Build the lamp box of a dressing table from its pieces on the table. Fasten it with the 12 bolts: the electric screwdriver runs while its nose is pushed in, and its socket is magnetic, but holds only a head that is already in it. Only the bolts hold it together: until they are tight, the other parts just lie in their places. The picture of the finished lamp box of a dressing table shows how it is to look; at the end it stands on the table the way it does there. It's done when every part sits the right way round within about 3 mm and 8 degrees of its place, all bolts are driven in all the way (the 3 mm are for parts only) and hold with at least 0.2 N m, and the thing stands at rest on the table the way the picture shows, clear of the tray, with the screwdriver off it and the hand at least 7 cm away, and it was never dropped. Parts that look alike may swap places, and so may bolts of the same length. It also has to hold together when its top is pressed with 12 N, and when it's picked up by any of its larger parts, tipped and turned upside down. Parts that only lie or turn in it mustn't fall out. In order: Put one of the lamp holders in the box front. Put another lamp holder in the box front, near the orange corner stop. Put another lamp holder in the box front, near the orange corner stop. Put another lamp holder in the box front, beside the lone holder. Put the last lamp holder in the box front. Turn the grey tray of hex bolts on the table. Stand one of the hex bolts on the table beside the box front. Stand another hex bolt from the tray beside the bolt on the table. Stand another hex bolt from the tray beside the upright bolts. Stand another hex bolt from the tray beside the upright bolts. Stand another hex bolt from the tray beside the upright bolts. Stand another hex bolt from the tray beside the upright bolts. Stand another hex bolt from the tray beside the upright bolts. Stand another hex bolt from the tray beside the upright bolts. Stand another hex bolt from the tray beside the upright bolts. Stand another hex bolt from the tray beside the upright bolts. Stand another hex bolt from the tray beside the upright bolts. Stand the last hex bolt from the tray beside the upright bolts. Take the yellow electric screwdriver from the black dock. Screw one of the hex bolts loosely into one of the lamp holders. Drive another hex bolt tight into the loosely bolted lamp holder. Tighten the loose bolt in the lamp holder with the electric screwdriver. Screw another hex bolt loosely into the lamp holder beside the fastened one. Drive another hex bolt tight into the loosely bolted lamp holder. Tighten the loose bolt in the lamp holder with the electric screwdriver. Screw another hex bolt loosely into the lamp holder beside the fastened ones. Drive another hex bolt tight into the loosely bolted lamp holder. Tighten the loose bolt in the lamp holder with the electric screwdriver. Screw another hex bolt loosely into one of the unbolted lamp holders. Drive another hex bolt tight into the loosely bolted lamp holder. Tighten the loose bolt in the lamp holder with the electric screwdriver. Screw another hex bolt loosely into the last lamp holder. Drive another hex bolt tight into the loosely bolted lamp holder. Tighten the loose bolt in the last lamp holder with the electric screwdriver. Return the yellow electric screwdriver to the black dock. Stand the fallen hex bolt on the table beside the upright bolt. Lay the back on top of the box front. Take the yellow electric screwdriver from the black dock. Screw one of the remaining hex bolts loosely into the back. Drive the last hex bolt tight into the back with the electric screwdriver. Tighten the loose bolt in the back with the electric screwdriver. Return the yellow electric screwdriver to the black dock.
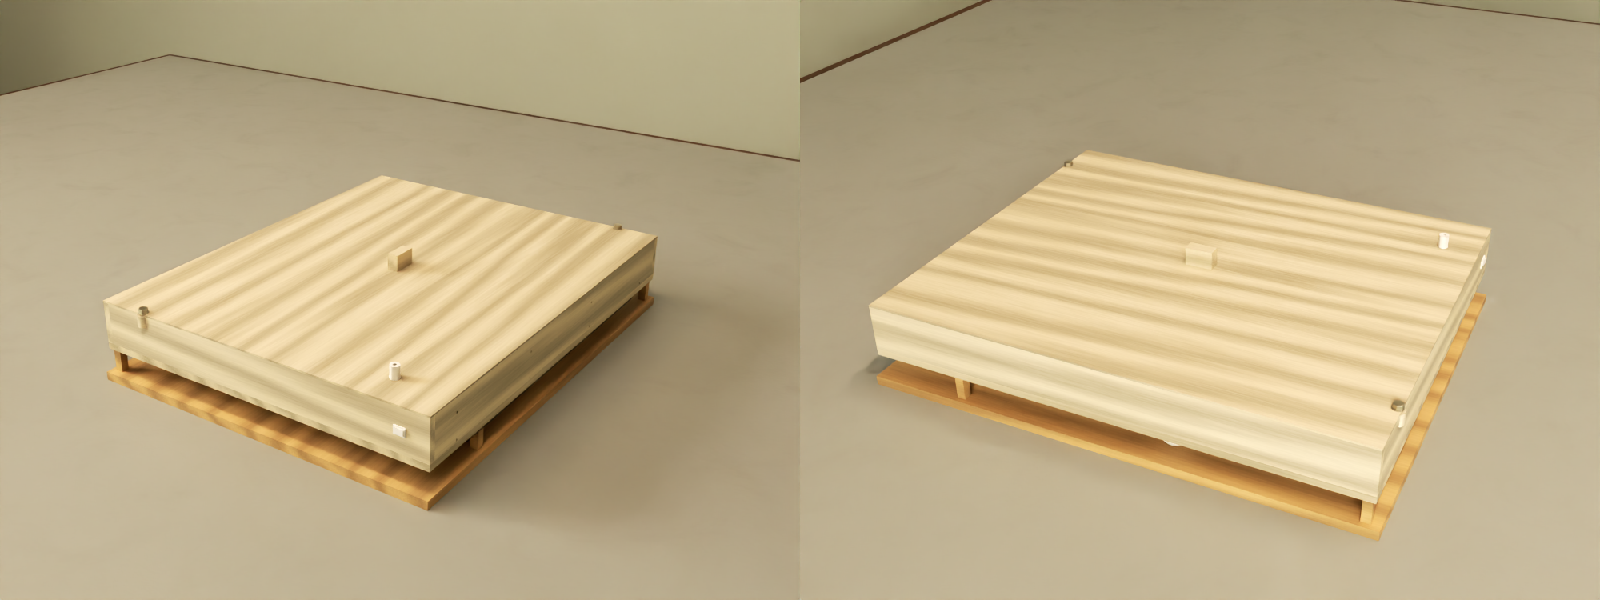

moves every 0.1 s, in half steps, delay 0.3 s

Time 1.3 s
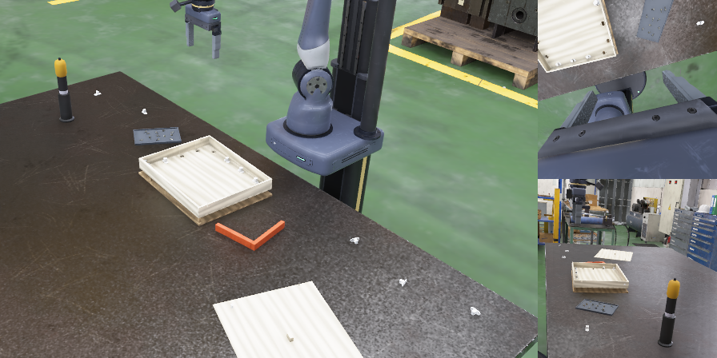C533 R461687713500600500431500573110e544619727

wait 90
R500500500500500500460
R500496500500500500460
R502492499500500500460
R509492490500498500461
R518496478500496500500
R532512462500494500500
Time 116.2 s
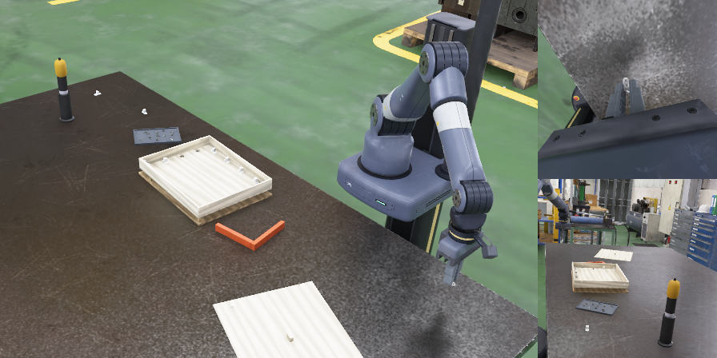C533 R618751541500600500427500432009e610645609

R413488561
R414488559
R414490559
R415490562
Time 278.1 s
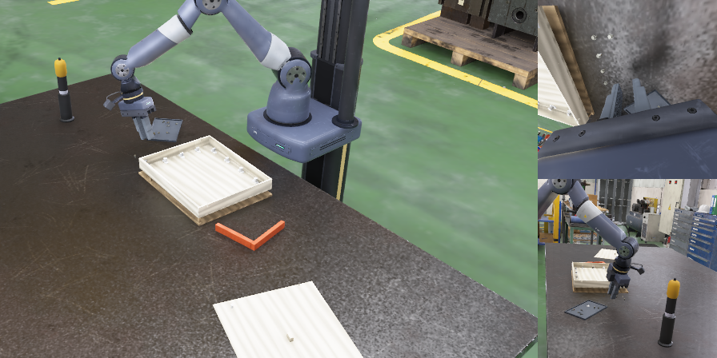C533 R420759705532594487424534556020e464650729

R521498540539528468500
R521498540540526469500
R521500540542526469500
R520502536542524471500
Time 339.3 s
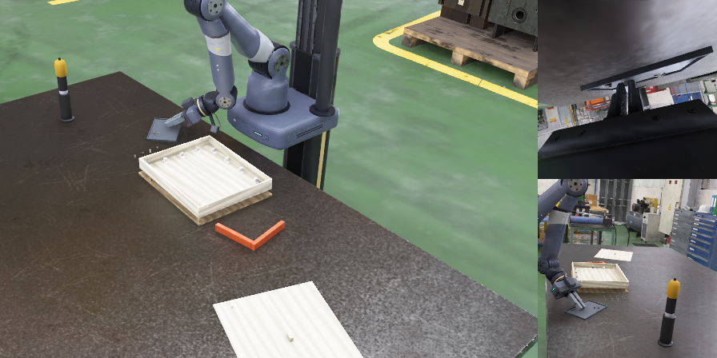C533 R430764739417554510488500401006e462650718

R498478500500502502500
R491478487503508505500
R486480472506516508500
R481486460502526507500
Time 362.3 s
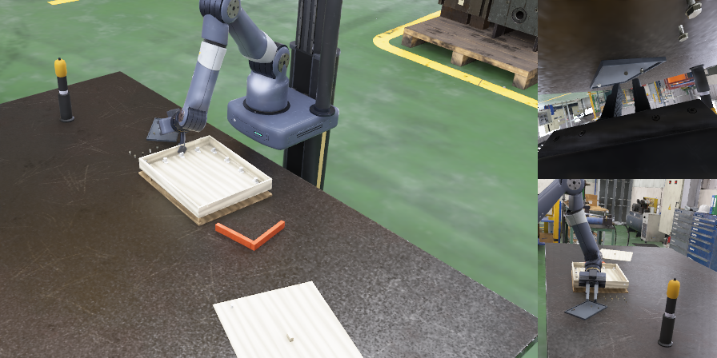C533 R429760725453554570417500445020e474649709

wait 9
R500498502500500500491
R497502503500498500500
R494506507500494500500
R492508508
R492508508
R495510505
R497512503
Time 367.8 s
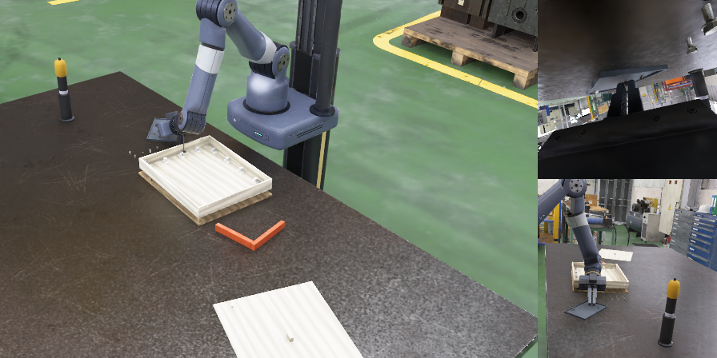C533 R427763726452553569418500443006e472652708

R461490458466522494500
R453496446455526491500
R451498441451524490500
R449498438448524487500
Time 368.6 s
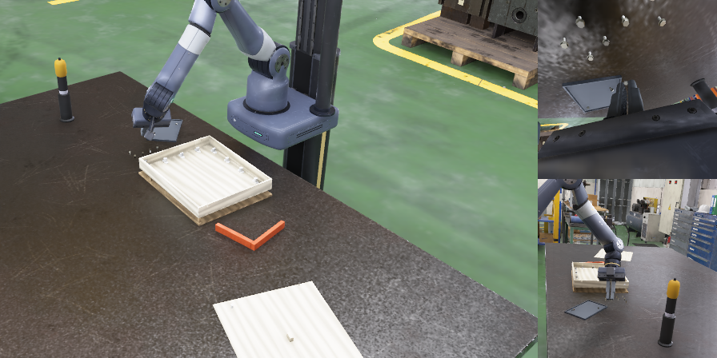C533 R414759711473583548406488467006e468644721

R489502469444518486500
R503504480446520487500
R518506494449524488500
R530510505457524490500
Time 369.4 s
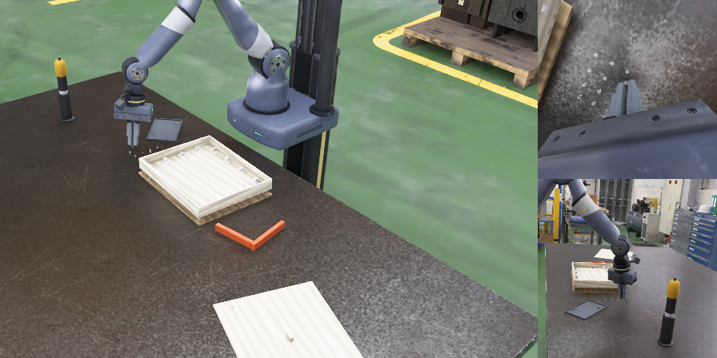C533 R409761697495597478400496505006e461640737

R502510500
R502506500
R502504500
hold
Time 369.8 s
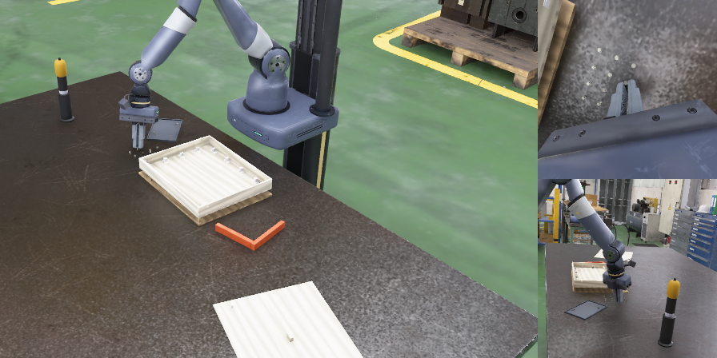C533 R412764698496596471401500511006e460641739

hold
hold
hold
R500500502500500500510
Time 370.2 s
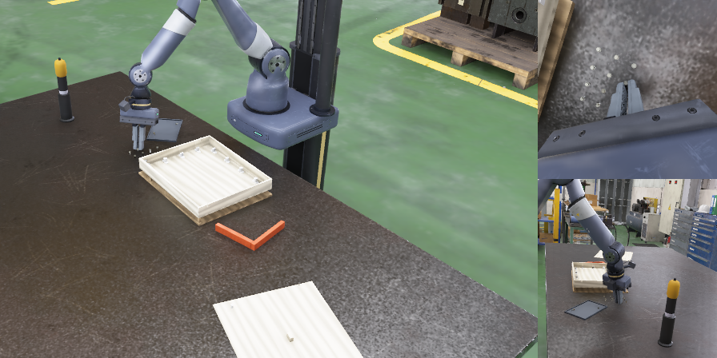C533 R412766698497596471401500511006e459641738

hold
hold
hold
hold
hold
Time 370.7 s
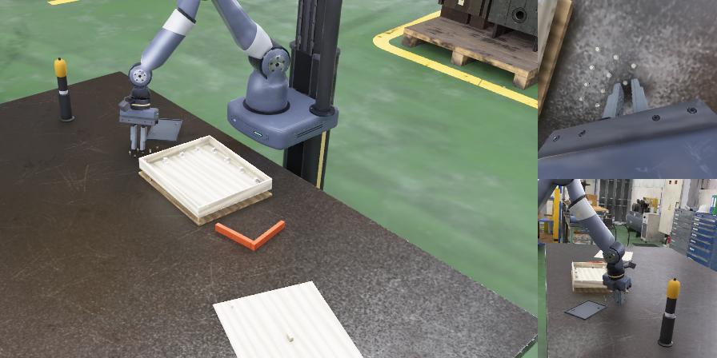C533 R412766698497596471401500511016e459642738

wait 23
R500496500
R502492500
R501484502500502500500
R502472507499508496500
R503470511497522489500
R504480517495538480500
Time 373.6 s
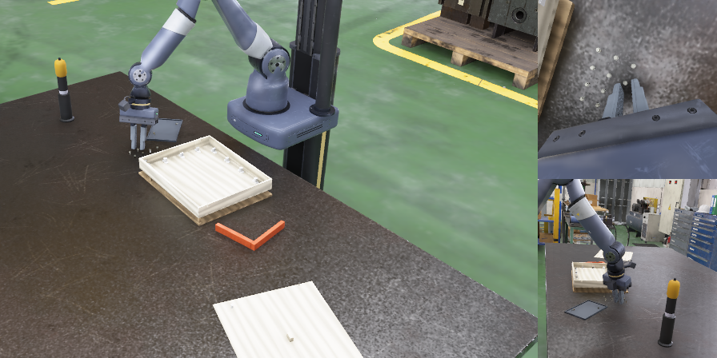C533 R412765698497596471401500511016e459641738

R505488522494550472500
R507494522495554468500
R507496522498554467500
R507496522498554467500
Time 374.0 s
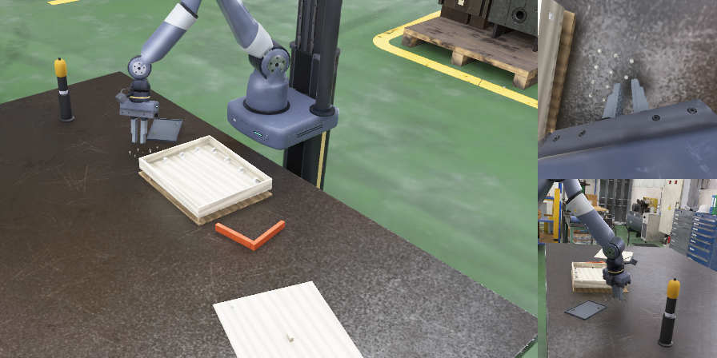C533 R413760701500595469404508527016e461639741

R507496524498554467500
R508498525498552465500
R507498522498550465500
R507498522498550465500
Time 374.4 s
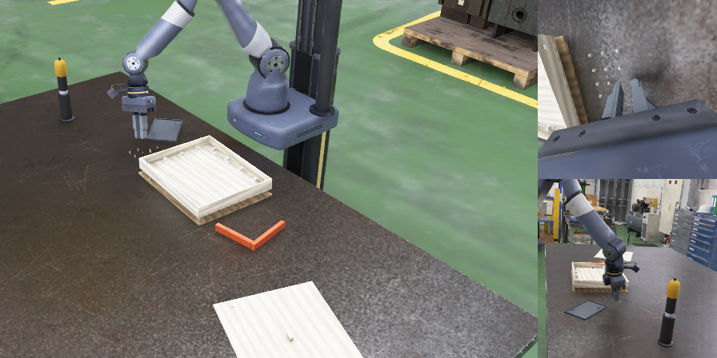C533 R414759705509593465428531562016e459639745

R507496522501550463500
R507496522501550461500
R507498522501550461500
R507498522499548461500
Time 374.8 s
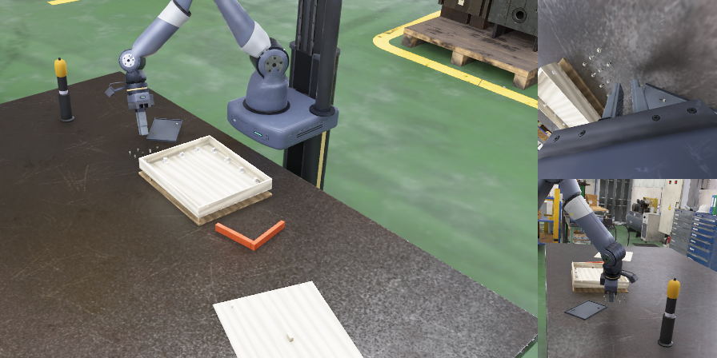C533 R415759710518589458467546583016e456641749

R507498522500546459504
R507498520502544459500
R507500520502546457500
R507500522502546457500
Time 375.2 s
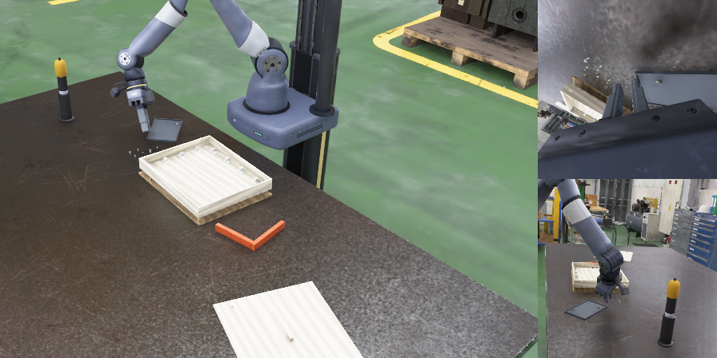C533 R417758715527582450515548586016e452643754

R507500522501544455500
R507500522501542455500
R505502520501538455500
R508504518500536457500
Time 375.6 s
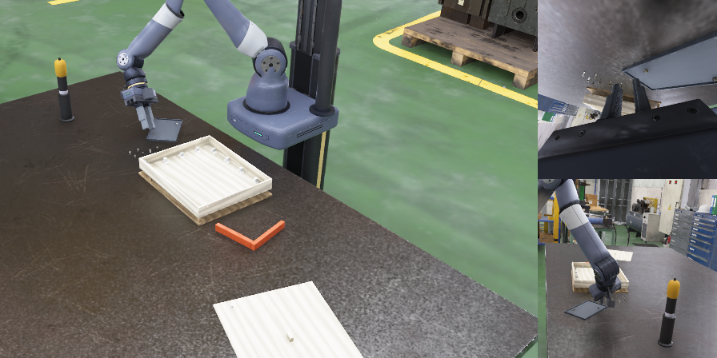C533 R418758720533573440557535574020e448646759

R506504516500528465500
R504504509501516478500
R503506505501508488500
hold
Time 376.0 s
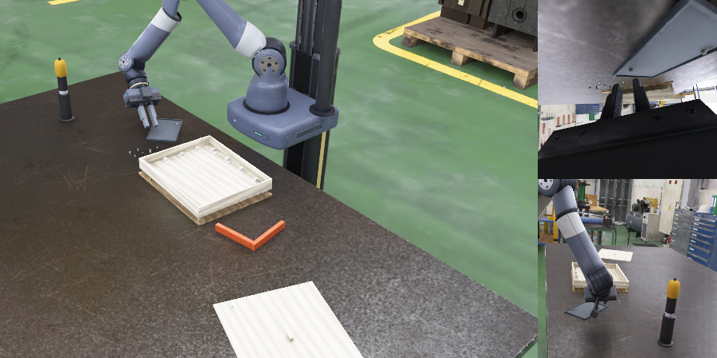C533 R419759724536561430584510553020e443651765

hold
hold
hold
hold
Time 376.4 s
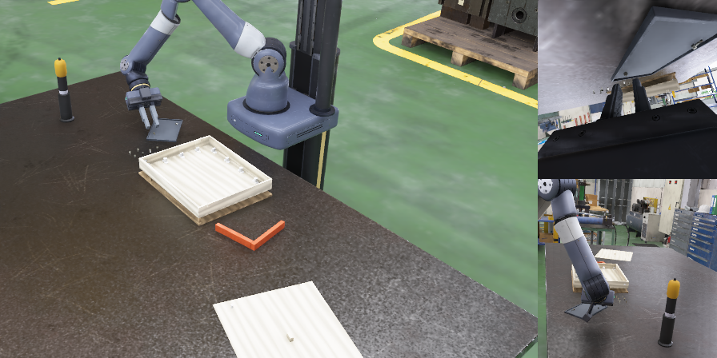C533 R420760726537557427589500545020e441653767

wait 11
R502500499500500500490
R505504497
R508508494
R510508494
R507510496
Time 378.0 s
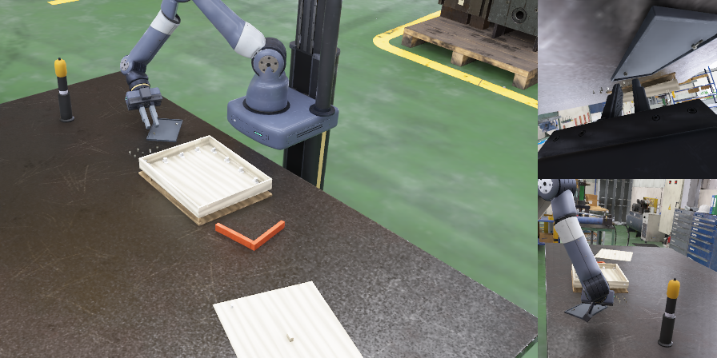C533 R420760725537557427589500546014e441653767

R503512497
R500512498
R500508500
hold
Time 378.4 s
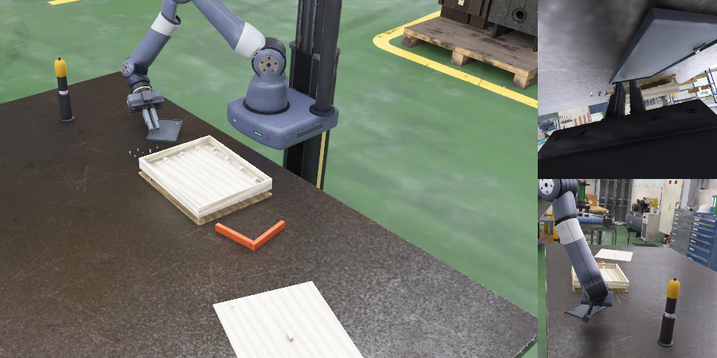C533 R421762724537557427589500546010e441654766

hold
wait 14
R502500500500500500497
hold
hold
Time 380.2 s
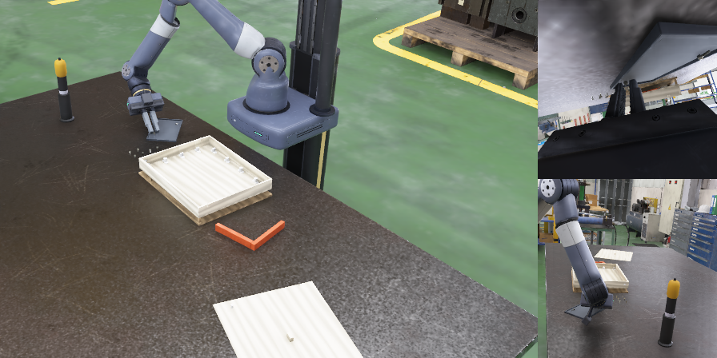C533 R421764724537557427589500546010e439656766

hold
hold
R502500500500500500497
hold
hold
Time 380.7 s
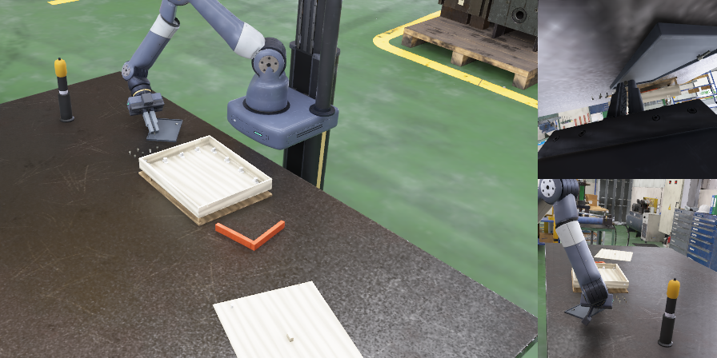C533 R421764724537557427589500546006e439656766

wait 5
R500498500
hold
R500494500
R502490500
R502486500
R502480500
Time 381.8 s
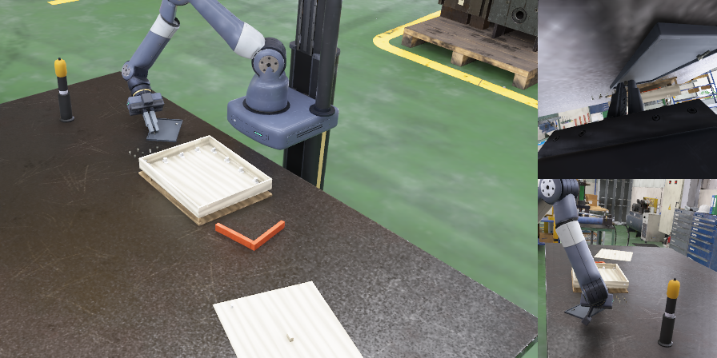C533 R421764724537557427589500546006e439656766

R501480496499490514500
R498486489498476534500
R497494485497466545500
R500498484497462547500
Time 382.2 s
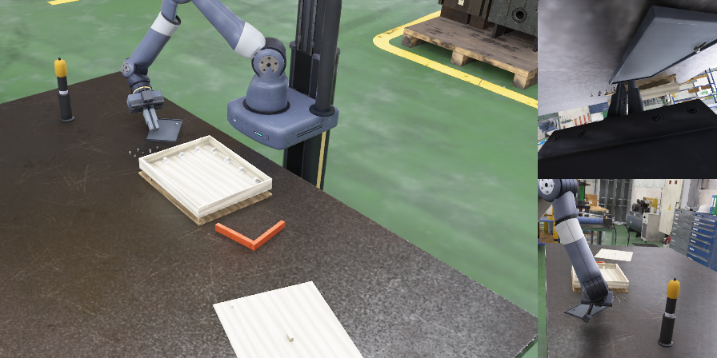C533 R422761724537557427589500545006e441653766

R498498483497462547500
R497498485497460547500
R497500485497460545500
R497500485498460543500
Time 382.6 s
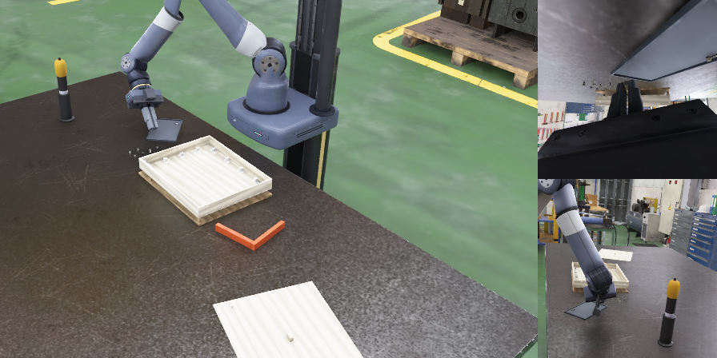C533 R421759721534567434573526564006e446648762

R499500485498458543500
R497500485498456543500
R497500485499456539500
R497500485501456539500
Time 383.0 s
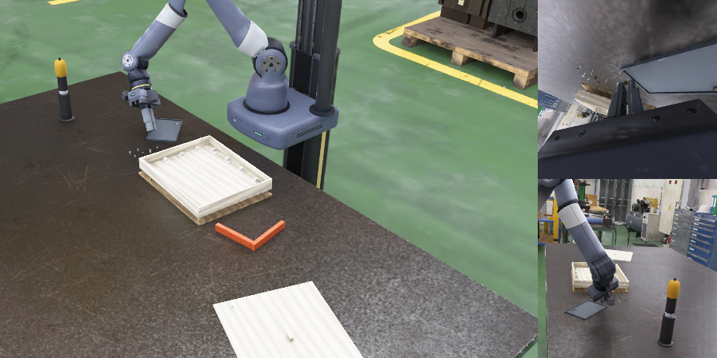C533 R420759718529577442537546580006e450644757

R498502483501456539500
R498502483499454539500
R497500485499452537500
R499500485502450535500
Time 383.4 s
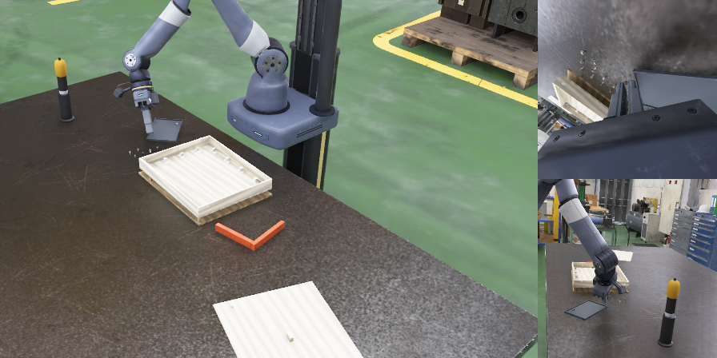C533 R419760714522584450493552585006e454641753

R499502485502452535500
R497500485502452535500
R497500485502450533500
R500502484504450534500
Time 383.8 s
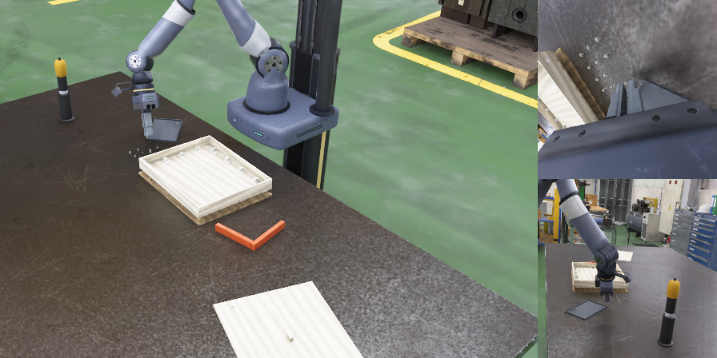C533 R419760710514589457450544575006e458639749

R497504485504450534500
R497504485505450532500
R497506487505452530500
R499510487504458526500
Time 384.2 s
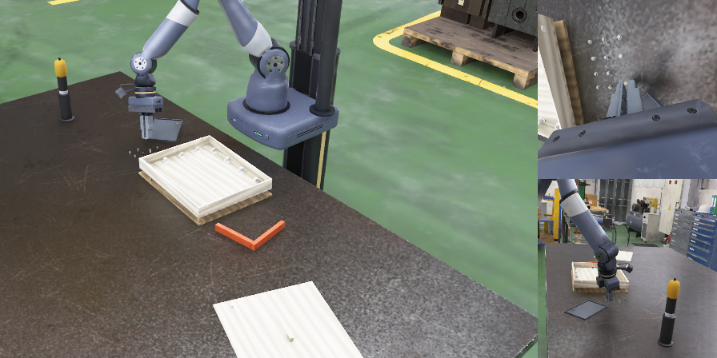C533 R418761707505593463417525550006e461638746

R500514492504470517500
R500516498
R500512500
R502508500
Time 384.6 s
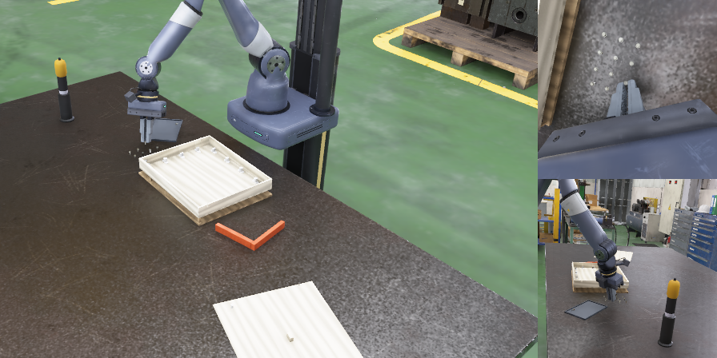C533 R417762704497594466402503517006e463637743

R500504500
hold
hold
R501500502
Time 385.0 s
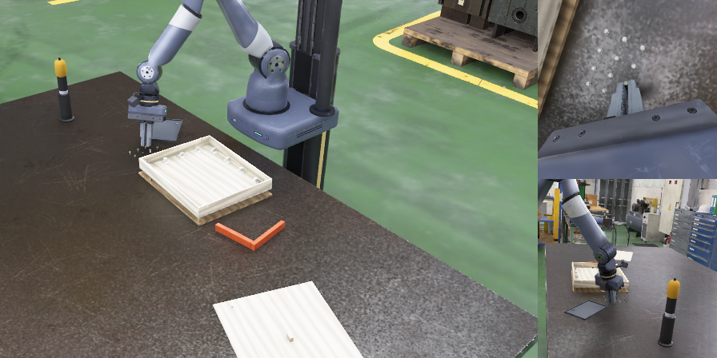C533 R417765703496594467401500512006e461639742

hold
R502500500500500500510
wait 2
R500498502
hold
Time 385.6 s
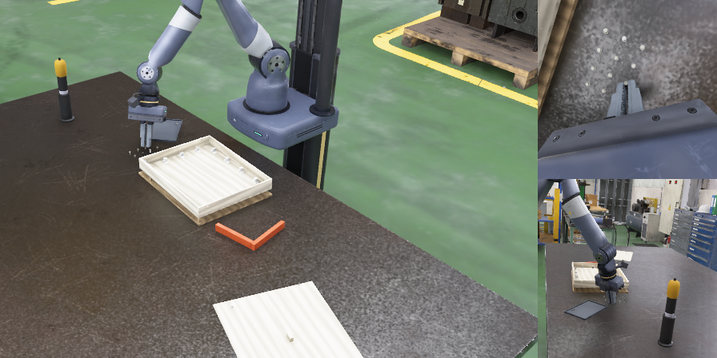C533 R417766703496594467401500512009e461639741

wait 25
R500496500
R502490500500500500506
R503478505500496502500
R506468510501492504500
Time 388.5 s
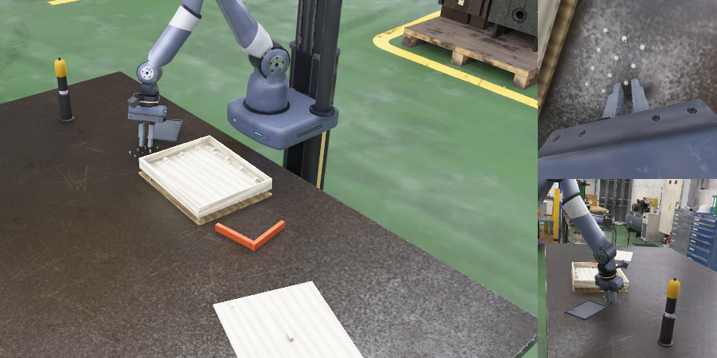C533 R417766703496594467401500512016e461639742

R513470530506476508500
R525480551513458513500
R530490565517448516500
R531496567519442515500
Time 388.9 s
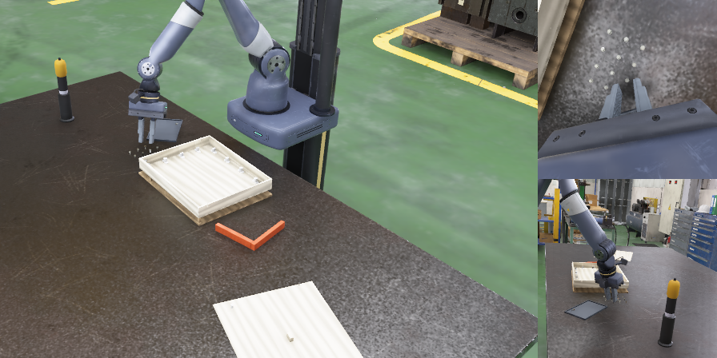C533 R418761704495594467400498509022e464636743

R529500567520442513500
R527500568518442511500
R529500569519442509500
R529502569519444507500
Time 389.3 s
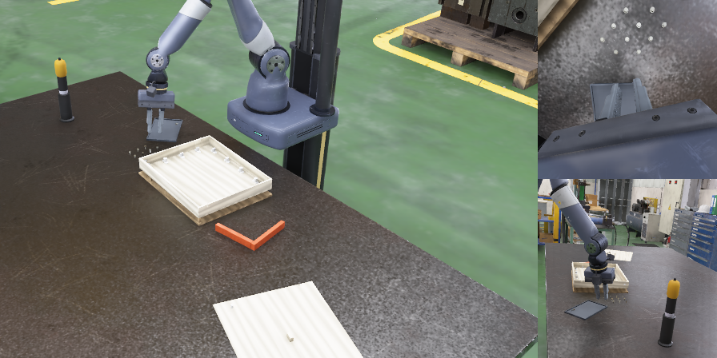C533 R424759716495597477405489472022e470632748

R529502567517444504500
R530504563518446502500
R526508554516454500500
R519512542511464497500
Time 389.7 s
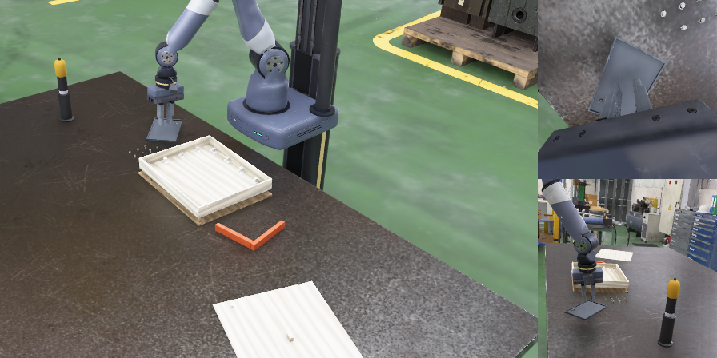C533 R430759731496599488427489432022e474629752

R510512525507478496500
R505510512
hold
R500500502500500500500
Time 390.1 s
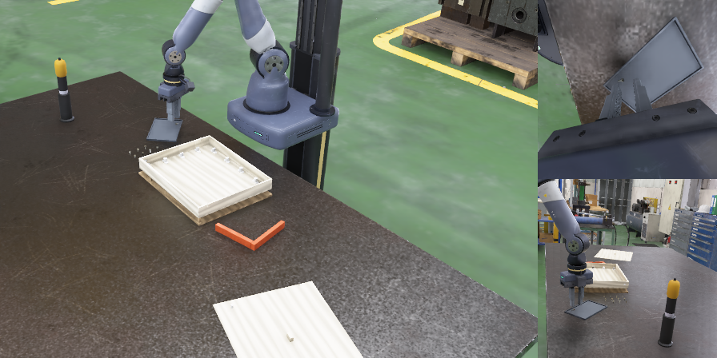C533 R435761743499600498455498411022e475628755

hold
hold
hold
hold
